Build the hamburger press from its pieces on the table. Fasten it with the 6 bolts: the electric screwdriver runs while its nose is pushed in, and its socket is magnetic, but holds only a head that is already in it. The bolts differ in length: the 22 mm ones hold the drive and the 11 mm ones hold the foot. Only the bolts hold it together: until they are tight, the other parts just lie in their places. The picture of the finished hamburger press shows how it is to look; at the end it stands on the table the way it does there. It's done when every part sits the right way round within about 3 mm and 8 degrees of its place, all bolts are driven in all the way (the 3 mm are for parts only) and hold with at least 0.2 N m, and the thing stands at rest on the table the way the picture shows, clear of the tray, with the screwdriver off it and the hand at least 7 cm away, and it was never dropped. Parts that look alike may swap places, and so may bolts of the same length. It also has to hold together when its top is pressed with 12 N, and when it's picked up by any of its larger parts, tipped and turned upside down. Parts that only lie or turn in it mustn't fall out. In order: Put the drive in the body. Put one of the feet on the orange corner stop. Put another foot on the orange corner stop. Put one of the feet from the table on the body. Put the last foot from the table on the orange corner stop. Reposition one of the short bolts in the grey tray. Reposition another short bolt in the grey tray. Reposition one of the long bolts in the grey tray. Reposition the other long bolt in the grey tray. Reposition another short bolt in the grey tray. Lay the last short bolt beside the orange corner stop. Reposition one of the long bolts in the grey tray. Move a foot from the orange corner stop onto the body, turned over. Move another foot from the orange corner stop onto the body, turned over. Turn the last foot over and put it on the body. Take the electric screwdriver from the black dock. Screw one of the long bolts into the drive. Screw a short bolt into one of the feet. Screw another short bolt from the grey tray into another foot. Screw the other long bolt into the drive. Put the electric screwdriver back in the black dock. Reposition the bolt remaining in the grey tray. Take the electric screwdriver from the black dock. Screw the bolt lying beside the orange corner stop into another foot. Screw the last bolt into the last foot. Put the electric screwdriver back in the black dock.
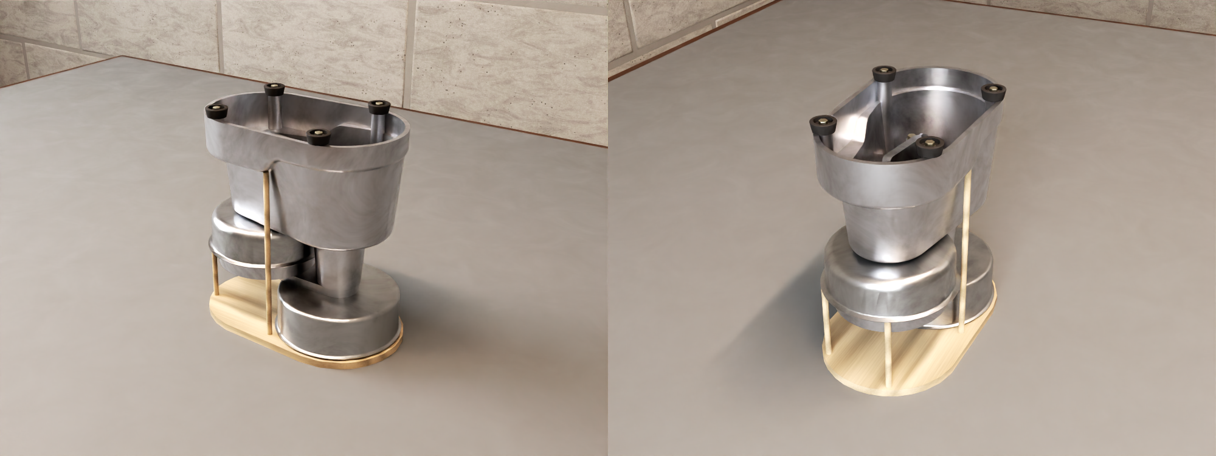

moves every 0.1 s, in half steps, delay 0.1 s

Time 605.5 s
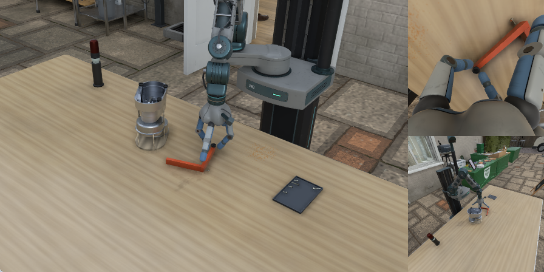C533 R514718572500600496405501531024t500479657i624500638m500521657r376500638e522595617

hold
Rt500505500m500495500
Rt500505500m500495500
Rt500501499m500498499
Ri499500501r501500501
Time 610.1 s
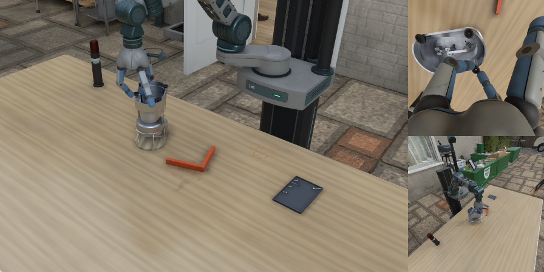C533 R448674579501600501414501449016t500483657i621500641m500517657r378500640e498596628

R502506502
hold
hold
hold
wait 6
R500504500
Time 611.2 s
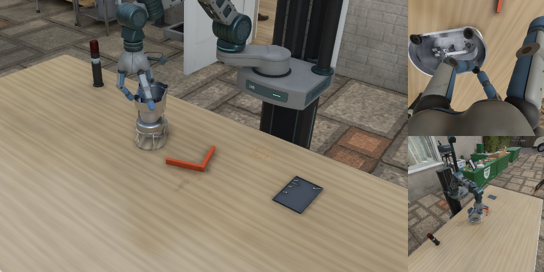C533 R448676579500600500414500449016t500483657i621500641m500517657r378500640e498596629

R500506502
hold
hold
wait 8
Rm500499500
Rt500499500m500501500
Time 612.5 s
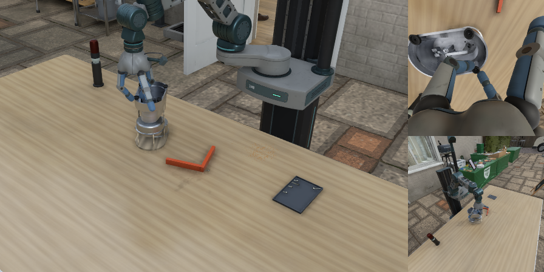C533 R448677580500600500414500449016t500483657i621500641m500517657r378500640e498596629

Rt500497500m500503500
hold
hold
Ri501500499r499500499
Ri502500498r498500498
hold
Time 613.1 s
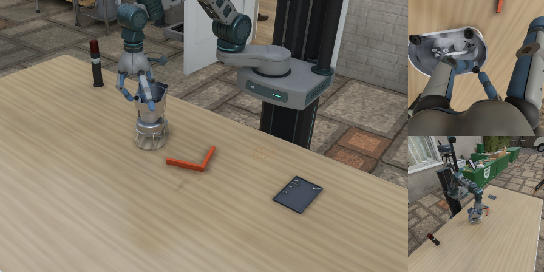C533 R448677580500600500414500449021t500480657i622500640m500520657r377500639e498596629

Ri502500498
Rr499500499
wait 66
R500494500
R500486500
R500474500
R500468500
R500468500
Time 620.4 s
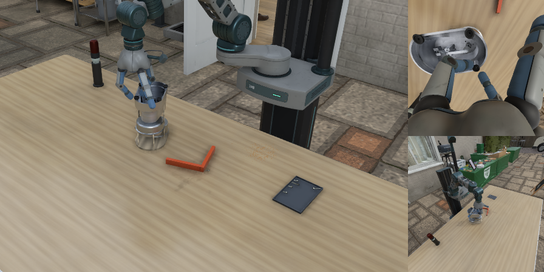C533 R448674580500600500414500449021t500480657i624500638m500520657r376500638e498595629

R500474500
R500484500
hold
hold
R500500500
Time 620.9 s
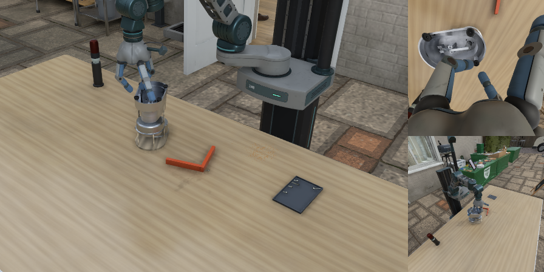C533 R448669580500600500414500449021t500480657i624500638m500520657r376500638e499594630

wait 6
B498500500
B488500500
B472500500
B460500500
B458500501
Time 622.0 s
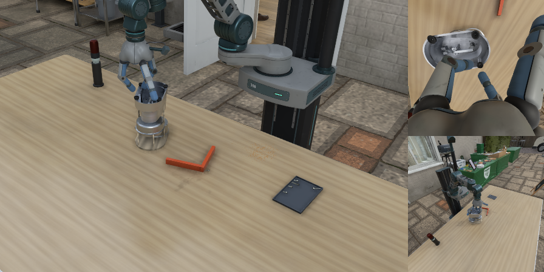C533 R451669584501600500414501449021t500480657i624500638m500520658r376500638e502594634

R502500498 B465500501
B480500501
R498502498e497506503
hold
R498502500
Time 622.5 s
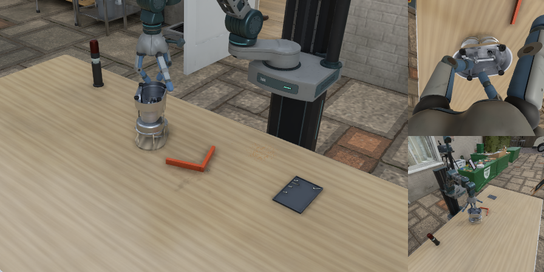C533 R461668596500600500414500449021t500480657i624500638m500520657r376500638e511594646

hold
hold
hold
hold
hold
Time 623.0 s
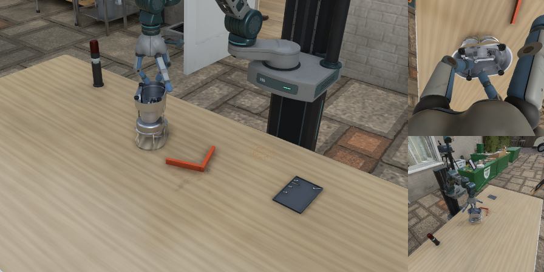C533 R461669596500600500414500449021t500480657i624500638m500520657r376500638e511594646

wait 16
Rt500499500m500501500
Rt500487504i496500504m500513504r505500504
Rt500463507i486500511m500537507r514500511
Rt500448504i476500516m500558503r524500516
Rt500448497i474500515m500560496r525500515
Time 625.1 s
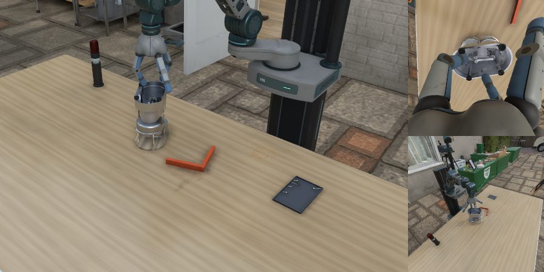C533 R461669596500600500414500449067t500455664i616500645m500541663r384500645e511594646

Rt500461493m500542493
hold
hold
hold
hold
Rr501500500
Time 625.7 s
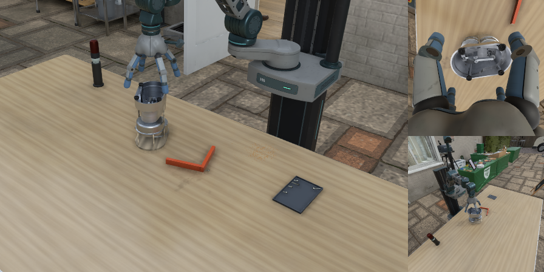C533 R461669596500600500414500449161t500407658i594500657m500593658r407500657e511594646

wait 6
Rt500501500i498500500m500499500r501500500
R500490502t500512500i487500500m500488500r512500500
R499476504r512500500
R488464521497504503500t500511500i488500500m500489500r511500500
R475458543494510508500t500511500i488500500m500490500r511500500
R464464568487518513500t500511500i488500500m500489500r511500500
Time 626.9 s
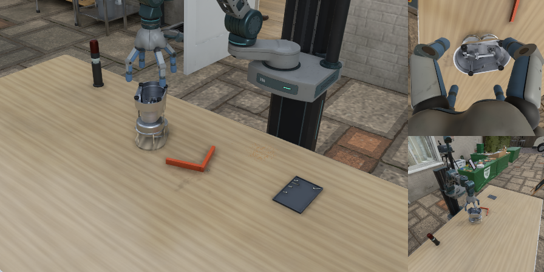C533 R459663598499600499413498451141t500420658i580500657m500581658r419500658e512593648

R459478583478526521500t500511500i488500500m500490500r511500500
R457490592474532529500t500510500i488500500m500490500r511500500
R454498595470536531500t500511500i488500500m500490500r511500500
R452504595467540534500t500511500i489500500m500490500r511500500
R454510595466542539500t500504500i495500500m500490500r510500500
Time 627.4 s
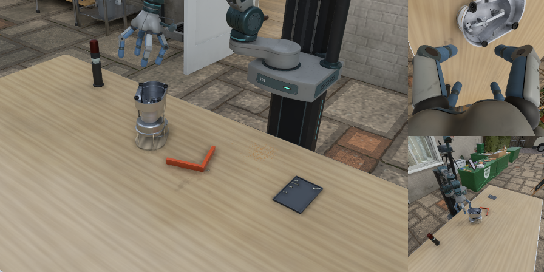C533 R447660620473595481407470479108t500438658i562500658m500565658r436500658e521585670

R456512594466542541500t500504500i496500500m500496500r504500500
R459512589467542542500m500496500r503500500
R458514587467542544500t500502499i496500499m500497499r503500499
R460516585469540544500t500508499i487500499m500488499r513500499e513504532
R460520585469540546500t500513498i480500497m500480497r520500497
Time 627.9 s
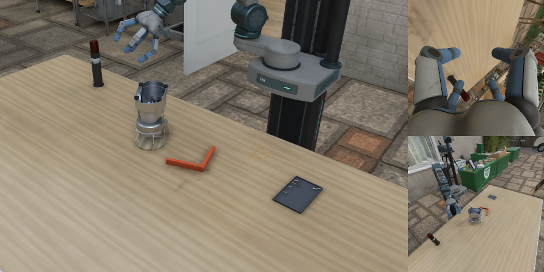C533 R434662644432569474426438527094t500444657i556500657m500557658r444500657e533581688

R459524589470538548500t500499500i502500500m500501500r498500500
R456526588474536549500i509500501
R453528591476536549500
R452528587480532548500e391578428
R451530581484526545500
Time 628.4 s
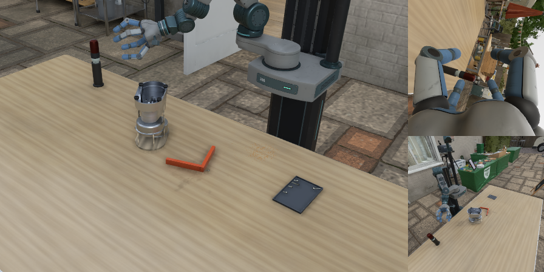C533 R422668668405529490471427561092t500445657i555500657m500555657r445500657e523587685

R452534579487520540500e407640453
R452544579490516535500
R459550573493512524500
R470554564497508513500
R476550538
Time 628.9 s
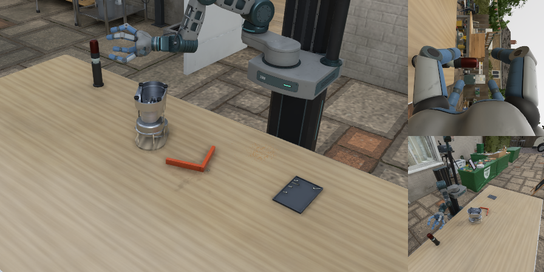C533 R411677689400502503501429571093t500444657i556500658m500556657r444500657e502617679

R481542517
R489526505
hold
hold
hold
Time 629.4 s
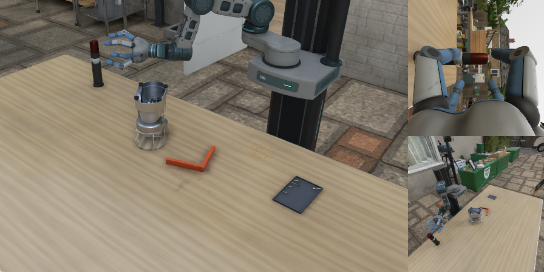C533 R407684693400500504502429571093t500444657i556500658m500556657r444500657e497627682

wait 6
R498500498
R485500499
R469500501
R458502503
R453502502
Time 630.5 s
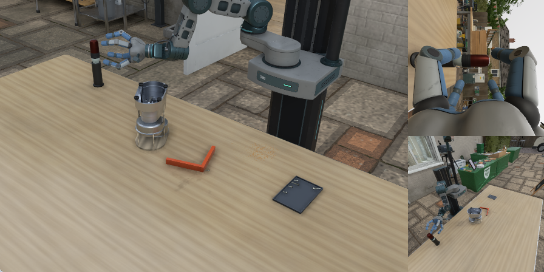C533 R403684693400500504503429571093t500444657i556500658m500556657r444500657e495626682

R455502502
R459500501
R466500502500500498500
R471498500
R484498500
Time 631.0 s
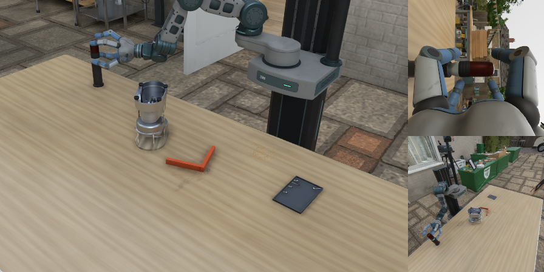C533 R392685693400500504503429571093t500444657i556500658m500556657r444500657e488624684

R494500499
hold
hold
R502500500
hold
hold
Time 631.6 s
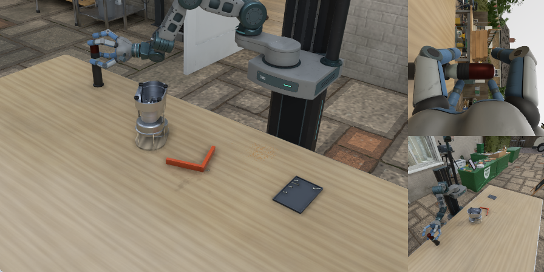C533 R390685693400500504502429571093t500444657i556500658m500556657r444500657e487623686

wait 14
R502500500
R504500499
hold
hold
hold
Rt500505500i495500500m500495500r505500500
hold
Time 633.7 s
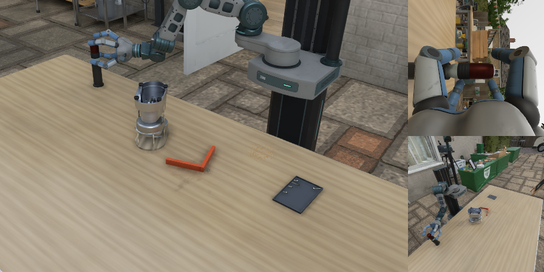C533 R391685693400501504502429571093t500444657i556500658m500556657r444500657e488623686

Rt500505500i495500500m500495500r505500500
Rt500505500i495500500m500495500r505500500
Rt500505500i495500500m500495500r505500500
Rt500505500i495500500m500495500r505500500
Rt500505500i495500500m500495500r505500500
Rt500505500i495500500m500495500r505500500
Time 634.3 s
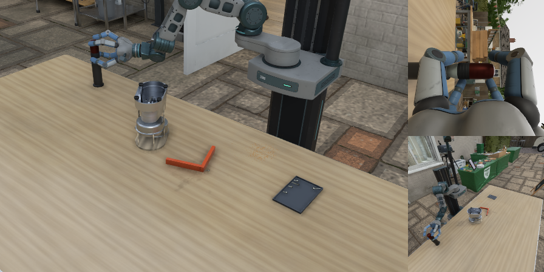C533 R391685693400501504502429571076t500454657i547500658m500548658r452500657e488623686

Rt500505500i495500500m500495500r505500500
Rt500505500i495500500m500495500r505500500
Rt500505500i495500500m500495500r505500500
Rt500505500i495500500m500495500r505500500
Rt500502500i495500500m500495500r505500500
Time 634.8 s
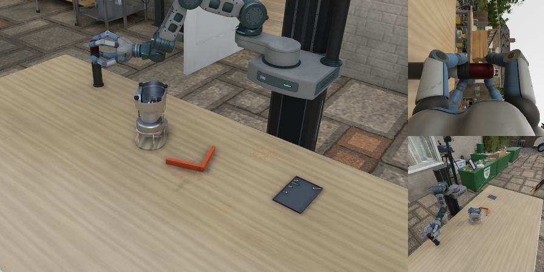C533 R391685693400501504502429571061t500461657i540500658m500541658r460500657e488623686

Rt500499500i495500500m500495500r505500500
Ri498500500m500500499r499500500
Rt500512496i484500494m500484494r515500494
Rt500523491i469500486m500469486r531500486
Rt500530486i458500476m500458477r542500477
Rt500528487i460500477m500459478r540500478
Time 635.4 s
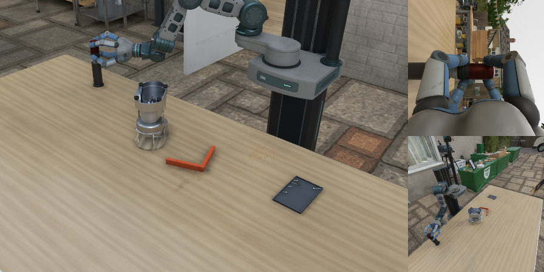C533 R391685693400500504502429571052t500465656i535500657m500536657r465500657e488623686

Rt500527488
R502494500i461500478
R502484500
R502472500
R502460500
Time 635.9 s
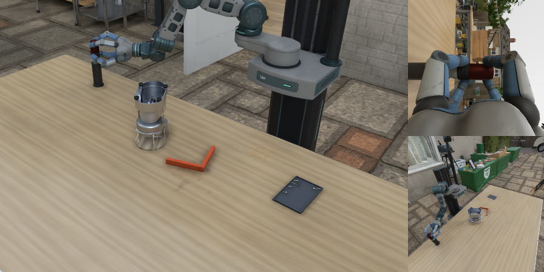C533 R391684693400501504502429571050t500466656i534500656m500535656r466500656e488622686

R500450498
R500438498
R502430500
R500428500
R498428498
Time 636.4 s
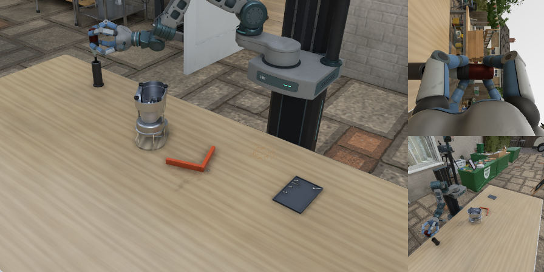C533 R391670693400501504502429571050t500466656i534500656m500535656r466500656e493610688

R500432498
R500440500t500526488
R500456502
R500474500
hold
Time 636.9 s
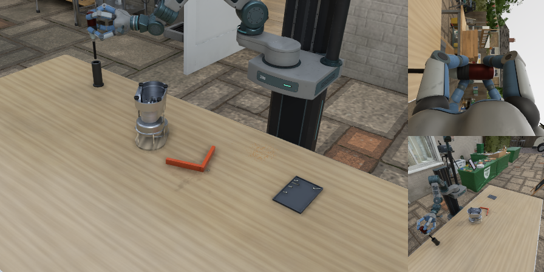C533 R390655693400501504502429571050t500466656i534500656m500535656r466500656e501600692

hold
Ri461499478
Ri461499478r539499478
Ri461499478r539499478
Ri461499478r539499478
Ri461499478r539499478
Ri461499478r539499478
Ri461499478r539499478
Ri461499478r539499478
Ri461499478r539499478
Ri461499478r539499478
Ri461499478r539499478
Ri461499478r539499478
Ri461499478r540499478
Ri461499478r540499478
Ri461499478r540499478
Ri461499478r539499478
Ri461499478r539499478
Ri461499478r540499478
Rt500526489i461499478r540499478
Ri461499478r540499478
Ri461499478r540499478
Ri461499478r540499478
Ri461499478r540499478
Ri461499478r540499478
Ri461499478r540499478
Ri461499478r540499478
Ri461499478r540499478
Ri461499478r540499478
Ri461499478r540499478
Ri461499478r540499478
Ri461499478r540499478
Ri461499478r540499478
Ri461499478r540499478
Ri461499478r540499478
Ri461498478r540498478
Ri461498478r540498478
Ri461498478r540498478
Ri461498478r540498478
Ri461498478r540498478
Ri461498478r540498478
Ri461498478r540498478
Ri461498478r540498478
Ri461498478r540498478
Ri461498478r540498478
Ri461498478r540498477
Ri461498478r540498477
Ri461498478r540498477
Ri461498478r540498478
Ri461498478m499460478r540498477
Ri461498478m499460478r540498477
Ri461498478m499460478r540498477
Ri461498478m499460478r540498477
Ri461498478m499460478r540498477
Ri461498478m499460478r540498477
Ri461498478m499460478r540498477
Ri461498478m499460478r540498477
Ri461498478m499460478r540498477
R503492497i461498478m499460478r540498477
R508478492i461498477m499460478r540498477
